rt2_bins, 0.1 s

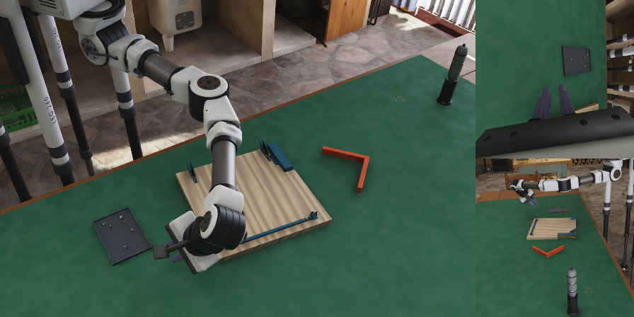R 660 -354 86, -61 8 -79, -74 29 60, 17. Base. Camera 1059 -824 896, -34 66 -67, 89 46 0

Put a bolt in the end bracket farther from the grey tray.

0 122 128 129 113 137 111 216 128 128 128
